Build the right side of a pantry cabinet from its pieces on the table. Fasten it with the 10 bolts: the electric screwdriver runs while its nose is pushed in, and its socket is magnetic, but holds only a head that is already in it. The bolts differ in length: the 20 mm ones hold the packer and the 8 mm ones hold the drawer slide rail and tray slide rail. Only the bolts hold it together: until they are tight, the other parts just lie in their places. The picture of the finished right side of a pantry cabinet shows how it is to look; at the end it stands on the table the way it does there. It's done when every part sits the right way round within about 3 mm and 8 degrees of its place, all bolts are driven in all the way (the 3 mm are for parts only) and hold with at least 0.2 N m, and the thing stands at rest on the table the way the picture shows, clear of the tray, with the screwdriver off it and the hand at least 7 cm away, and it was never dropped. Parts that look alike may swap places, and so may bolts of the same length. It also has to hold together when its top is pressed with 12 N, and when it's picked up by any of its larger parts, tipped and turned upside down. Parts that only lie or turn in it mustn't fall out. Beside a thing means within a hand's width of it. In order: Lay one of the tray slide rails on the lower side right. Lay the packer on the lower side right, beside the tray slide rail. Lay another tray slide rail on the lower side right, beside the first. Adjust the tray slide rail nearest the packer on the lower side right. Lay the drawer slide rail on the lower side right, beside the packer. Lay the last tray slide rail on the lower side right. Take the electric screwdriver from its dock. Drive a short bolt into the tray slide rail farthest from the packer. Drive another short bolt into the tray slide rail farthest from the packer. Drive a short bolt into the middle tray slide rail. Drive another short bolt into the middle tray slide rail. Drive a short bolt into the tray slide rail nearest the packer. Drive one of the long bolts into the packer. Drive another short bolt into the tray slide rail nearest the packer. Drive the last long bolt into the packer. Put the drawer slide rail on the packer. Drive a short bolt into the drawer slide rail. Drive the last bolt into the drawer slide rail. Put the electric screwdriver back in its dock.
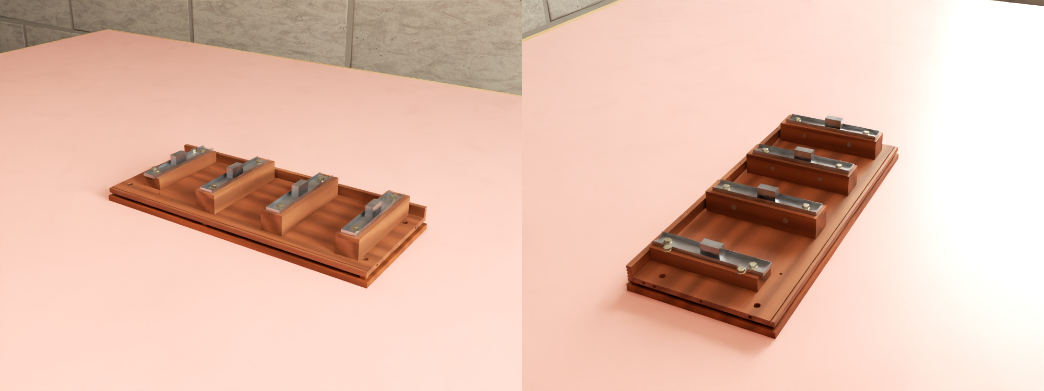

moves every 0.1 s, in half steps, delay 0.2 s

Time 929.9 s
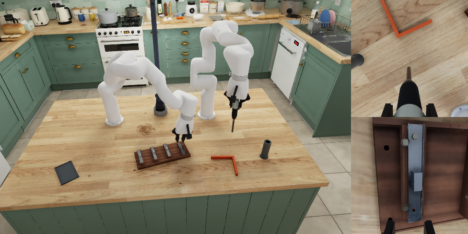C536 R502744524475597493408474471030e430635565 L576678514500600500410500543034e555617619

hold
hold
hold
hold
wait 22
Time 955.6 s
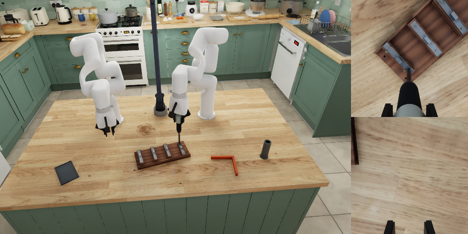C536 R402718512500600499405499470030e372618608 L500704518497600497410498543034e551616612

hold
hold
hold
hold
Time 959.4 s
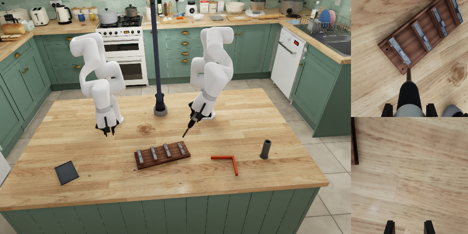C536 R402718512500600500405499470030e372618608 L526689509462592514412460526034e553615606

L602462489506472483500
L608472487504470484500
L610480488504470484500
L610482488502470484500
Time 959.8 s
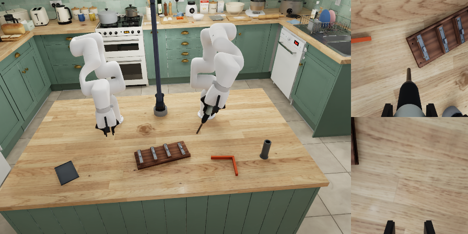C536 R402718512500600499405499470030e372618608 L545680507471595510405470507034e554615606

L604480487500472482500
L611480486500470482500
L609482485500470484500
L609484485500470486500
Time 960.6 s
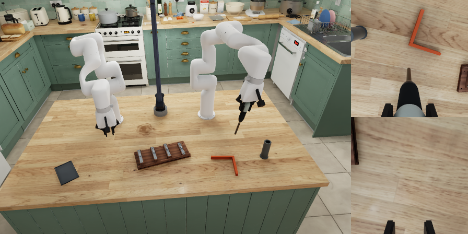C536 R402718512500600499405499470030e372618608 L591674501489599502407491465034e555615598

L609488485496472485500
L606494487495476489500
L592510489495482491500
L570522491497488494500
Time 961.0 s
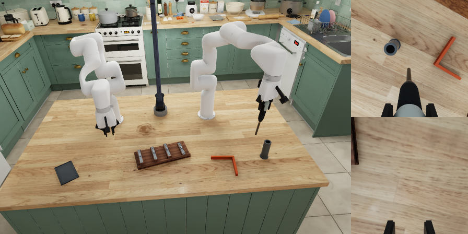C536 R402718512500600499405499470030e372618608 L614672498498600499415498447034e558616589

L537532493499492496500
L512532498
L502516500
L498506500
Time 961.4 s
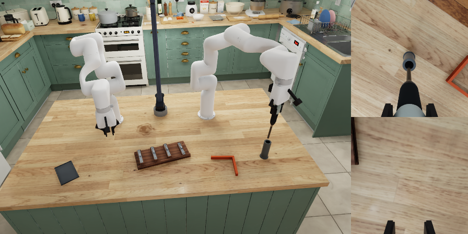C536 R402718512500600499405499470030e372618608 L623677497501600497419500442034e560617585

hold
hold
hold
hold
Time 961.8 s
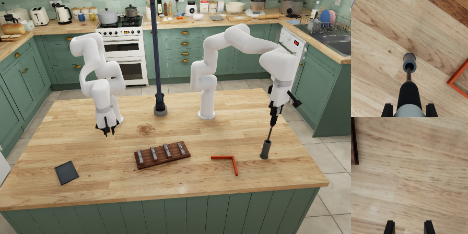C536 R402718512500600499405499470030e372618608 L623678496502600497419500442034e560617586

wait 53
L500506500
L500524500
L500548500498500500500
L500566498
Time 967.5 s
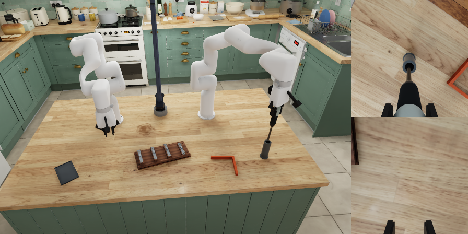C536 R402718512500600499405499470030e372618608 L623680496502600497419500442034e560617586

L500576498
L500580498498500498500
L500576500
L500558502
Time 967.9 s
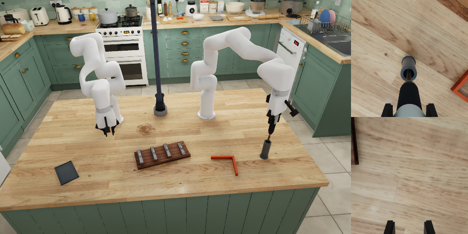C536 R402718512500600499405499470030e372618608 L623693496502600496419499442034e560617585

L500540502
L502526502
L500522500
L500520500
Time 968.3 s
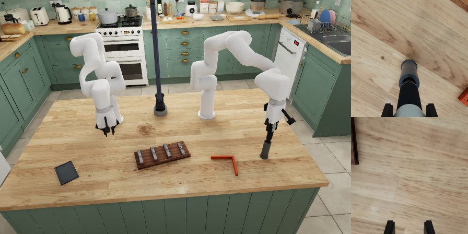C536 R402718512500600499405499470030e372618608 L623705496502600496419499442034e560618583

L500514500
L500506500
hold
hold
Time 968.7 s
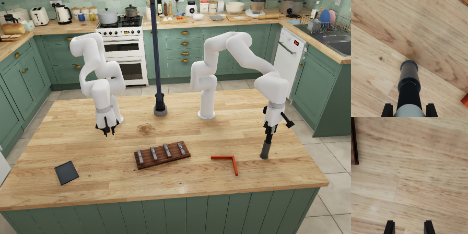C536 R402718512500600499405499470030e372618608 L623709496502600496419499442034e560618582

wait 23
L502500500498500500520
hold
hold
hold
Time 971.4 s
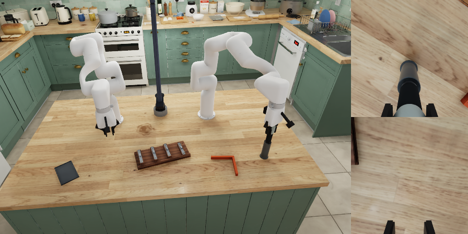C536 R402718512500600499405499470030e372618608 L624708496502600495419499442041e561618582

hold
L498502500
hold
hold
hold
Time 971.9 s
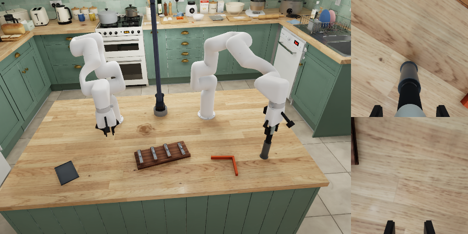C536 R402718512500600499405499470030e372618608 L623709496502600495419499442054e560618582

hold
L500494500
L500482500
L498464500
L498448500
L498440500
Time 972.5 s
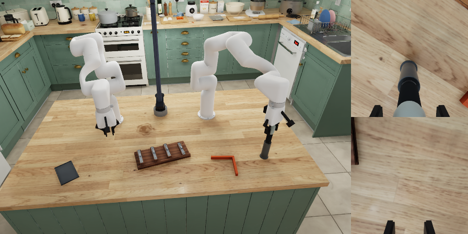C536 R402718512500600499405499470030e372618608 L623705496502600495419499442054e560618584

L500436502
L500442502
L502454500
L500470498
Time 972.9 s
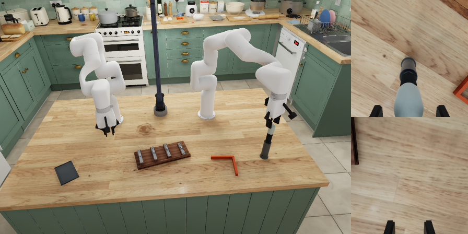C536 R402718512500600499405499470030e372618608 L623693496502600495419499442054e559617587

L500488500
hold
hold
hold
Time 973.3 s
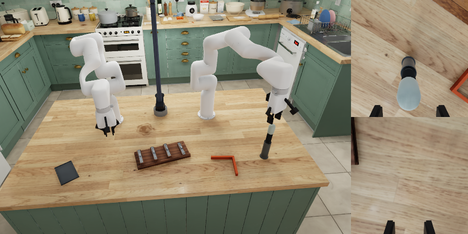C536 R402718512500600499405499470030e372618608 L623689496502600495419499442054e559617587

hold
hold
hold
hold
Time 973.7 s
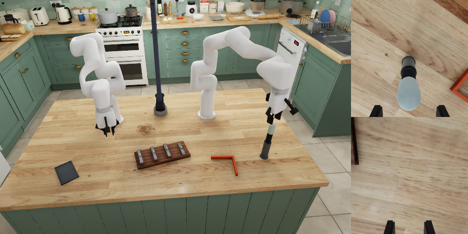C536 R402718512500600499405499470030e372618608 L623689496502600495419499442054e559617587

hold
hold
hold
hold
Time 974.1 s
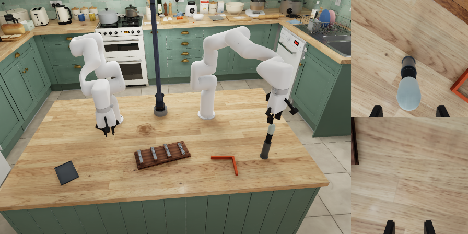C536 R402718512500600499405499470030e372618608 L623689496502600495419499442054e559617587

done
